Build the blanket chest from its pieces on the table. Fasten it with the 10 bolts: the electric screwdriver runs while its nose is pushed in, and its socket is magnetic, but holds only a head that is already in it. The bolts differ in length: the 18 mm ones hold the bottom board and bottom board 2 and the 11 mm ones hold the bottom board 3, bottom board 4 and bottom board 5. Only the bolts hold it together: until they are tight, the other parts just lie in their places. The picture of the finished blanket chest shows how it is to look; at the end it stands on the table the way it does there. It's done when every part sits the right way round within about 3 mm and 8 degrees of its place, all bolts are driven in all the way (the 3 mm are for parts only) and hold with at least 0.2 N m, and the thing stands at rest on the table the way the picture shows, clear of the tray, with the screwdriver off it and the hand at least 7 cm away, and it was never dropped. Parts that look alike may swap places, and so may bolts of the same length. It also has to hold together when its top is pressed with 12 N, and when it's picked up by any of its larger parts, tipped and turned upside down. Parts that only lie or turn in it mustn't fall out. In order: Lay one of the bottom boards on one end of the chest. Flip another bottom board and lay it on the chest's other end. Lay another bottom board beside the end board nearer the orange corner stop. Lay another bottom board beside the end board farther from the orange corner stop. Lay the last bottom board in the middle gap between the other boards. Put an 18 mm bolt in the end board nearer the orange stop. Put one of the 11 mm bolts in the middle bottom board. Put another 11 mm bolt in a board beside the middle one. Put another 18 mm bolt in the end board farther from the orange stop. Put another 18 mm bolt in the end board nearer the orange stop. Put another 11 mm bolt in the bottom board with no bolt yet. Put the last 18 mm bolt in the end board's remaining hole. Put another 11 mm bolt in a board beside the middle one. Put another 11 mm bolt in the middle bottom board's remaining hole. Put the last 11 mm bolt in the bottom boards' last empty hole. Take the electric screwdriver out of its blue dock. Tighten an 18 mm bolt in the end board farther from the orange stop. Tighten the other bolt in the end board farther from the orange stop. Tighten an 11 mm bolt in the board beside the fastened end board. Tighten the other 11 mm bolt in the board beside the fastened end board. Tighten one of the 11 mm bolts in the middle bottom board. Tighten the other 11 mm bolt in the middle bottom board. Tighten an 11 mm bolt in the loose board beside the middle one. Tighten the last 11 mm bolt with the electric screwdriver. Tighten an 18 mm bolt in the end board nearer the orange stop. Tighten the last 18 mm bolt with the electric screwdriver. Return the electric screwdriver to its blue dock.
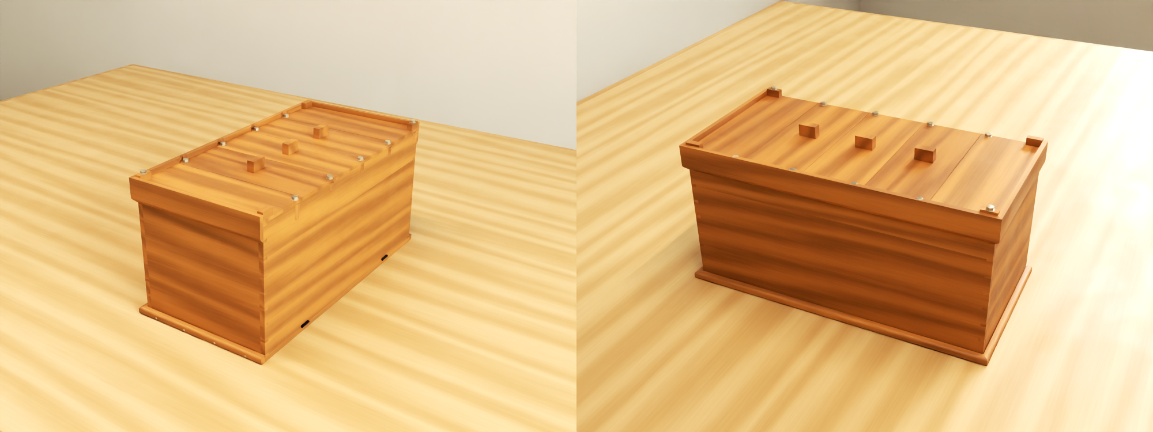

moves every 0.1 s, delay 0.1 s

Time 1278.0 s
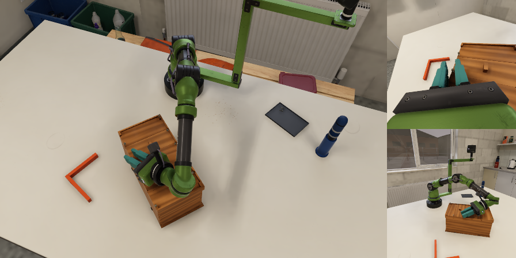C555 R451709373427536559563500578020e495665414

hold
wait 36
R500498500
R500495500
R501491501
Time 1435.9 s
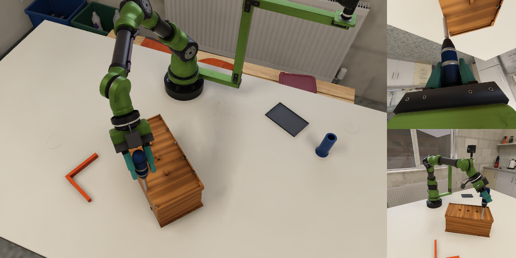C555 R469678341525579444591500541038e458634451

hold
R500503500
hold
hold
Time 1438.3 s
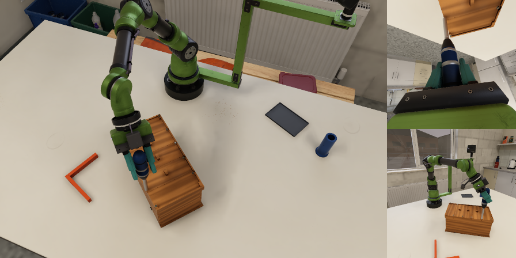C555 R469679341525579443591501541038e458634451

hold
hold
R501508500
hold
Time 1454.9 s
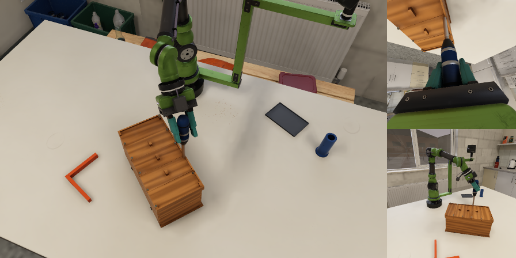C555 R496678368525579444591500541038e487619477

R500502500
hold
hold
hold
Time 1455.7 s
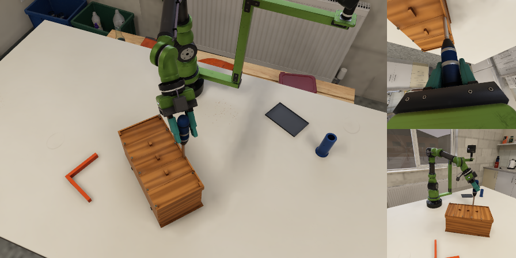C555 R496678368525579444591500541038e487619477

R500505499
R500505499
R500505500
hold
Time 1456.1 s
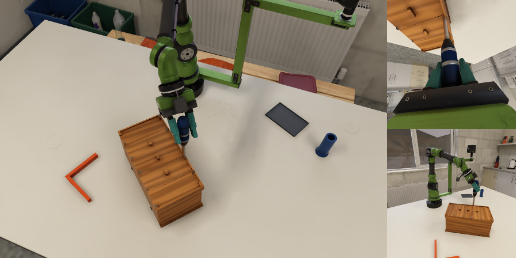C555 R496679368526579444591499541038e486619476

R500504500
hold
hold
R500504500
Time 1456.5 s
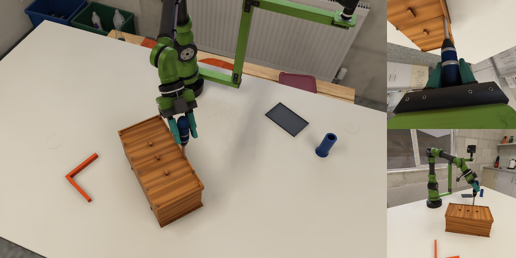C555 R496679368525579444591499541038e486619476

hold
hold
R500504500
hold
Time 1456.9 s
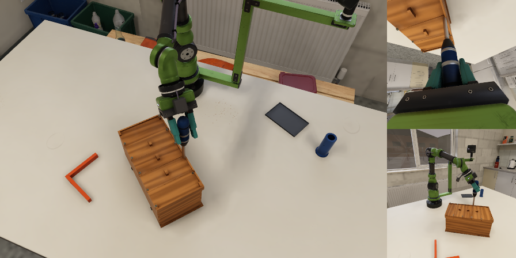C555 R496679368525579444591499541038e486619476

R500504500
hold
R500504500
hold
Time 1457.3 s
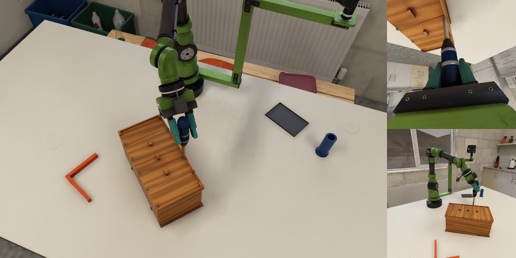C555 R496679368525579444591499541038e486619476

hold
R500504500
hold
R500504500
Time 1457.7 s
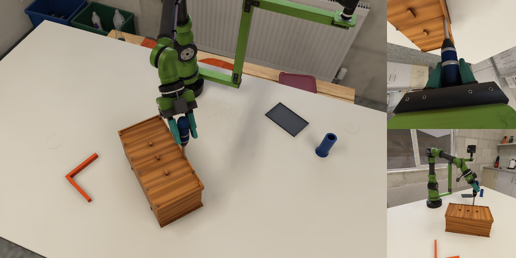C555 R496679368525579444591499541038e486619476

hold
R500504500
hold
R500504500
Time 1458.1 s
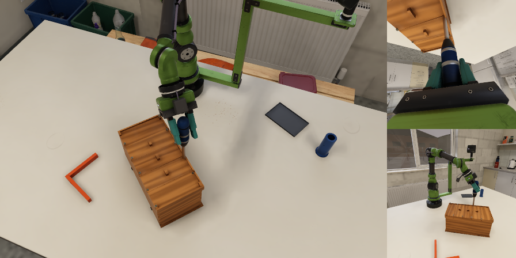C555 R496679368525579444591499541038e486619476

hold
R500504500
hold
hold
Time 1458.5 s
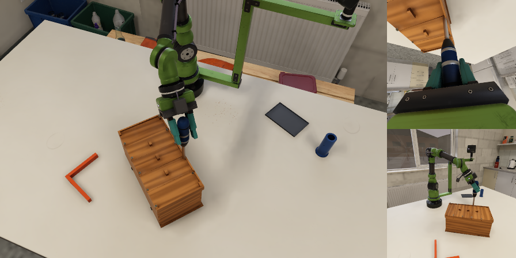C555 R496680368525579444591499541038e486619476

R500504500
hold
hold
hold
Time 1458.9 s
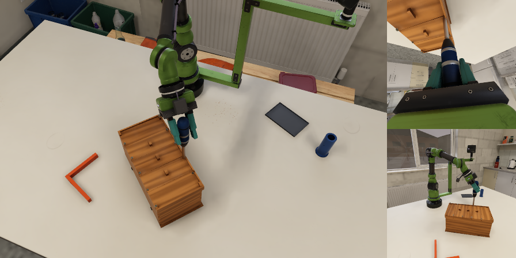C555 R496680368525579444591499541038e486619476

hold
hold
R500504500
hold
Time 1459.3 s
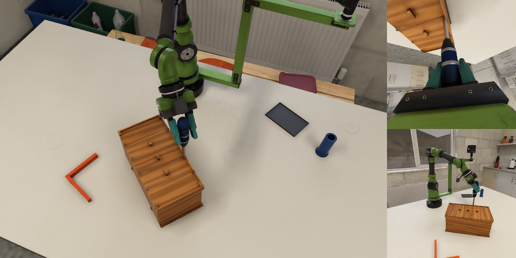C555 R496680368525579444591499541038e486619476

R500504501
hold
hold
R500504500
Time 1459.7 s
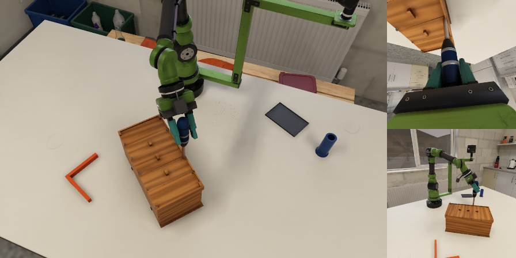C555 R496680368526579444591500541038e486619476

hold
hold
hold
R500505500
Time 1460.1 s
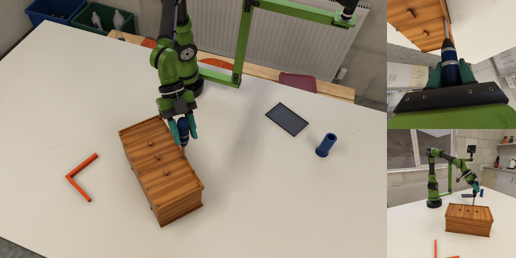C555 R496680368526579444591499541038e486619476

hold
R500499500
hold
hold
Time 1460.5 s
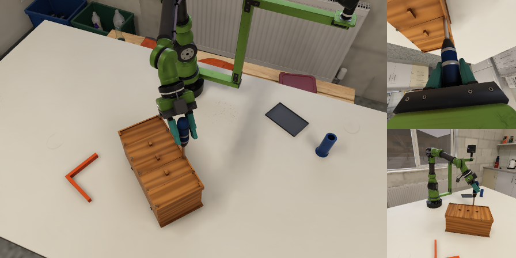C555 R496679368526579444591499541038e486619476

hold
hold
hold
hold
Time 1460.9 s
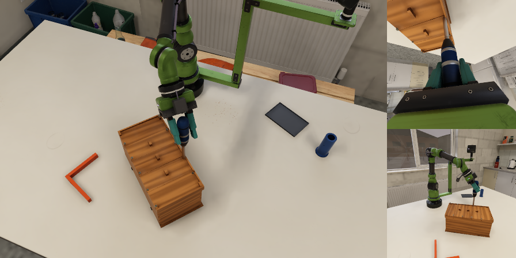C555 R496679368526579444591499541038e486619476

hold
hold
hold
hold
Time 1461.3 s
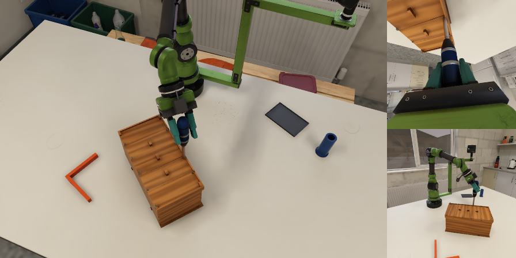C555 R496679368526579444591499541038e486619476

hold
hold
hold
hold
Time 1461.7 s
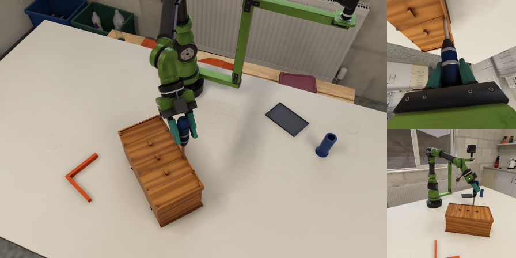C555 R496679368526579444591499541038e486619476

hold
hold
hold
hold
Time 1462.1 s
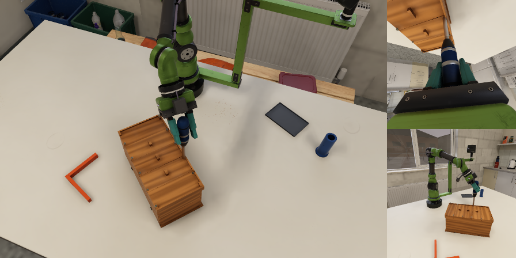C555 R496679368526579444591499541038e486619476

hold
hold
hold
hold
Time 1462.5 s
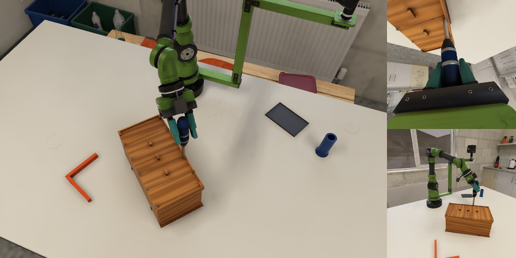C555 R496679368526579444591499541038e486619476

hold
hold
hold
hold
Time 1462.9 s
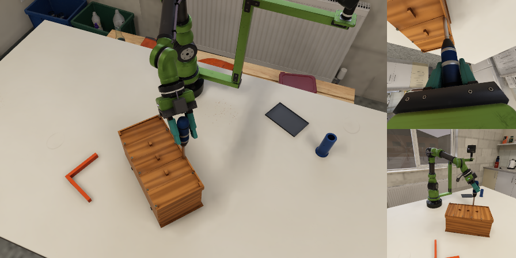C555 R496679368526579444591499541038e486619476

hold
hold
hold
hold
hold
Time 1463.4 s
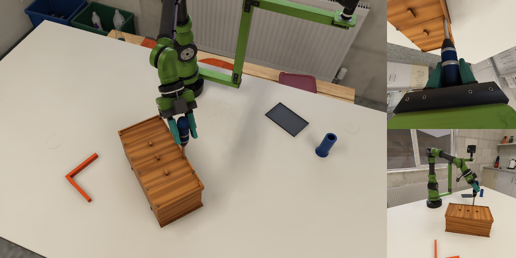C555 R496679368526579444591499541038e486619476

hold
hold
hold
hold
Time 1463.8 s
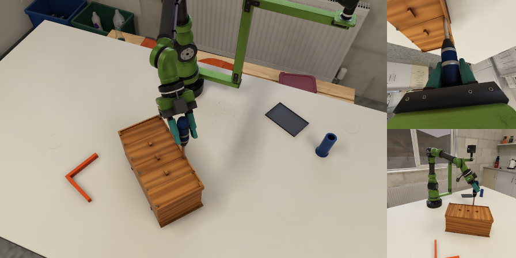C555 R496679368526579444591499541038e486619476

hold
hold
hold
hold
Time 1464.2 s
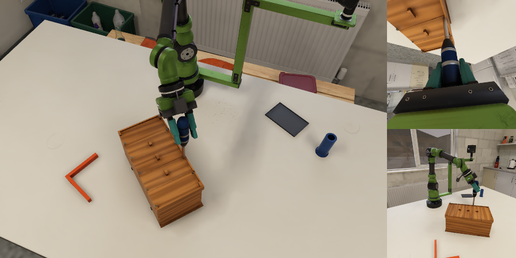C555 R496679368526579444591499541038e486619476

hold
hold
hold
hold
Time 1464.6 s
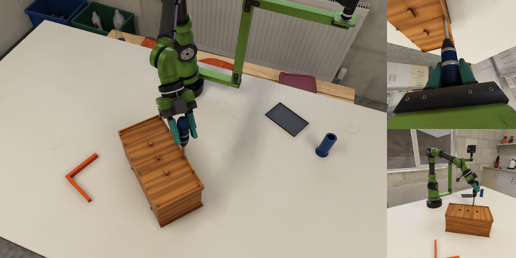C555 R496679368526579444591499541038e486619476

hold
hold
hold
hold
hold
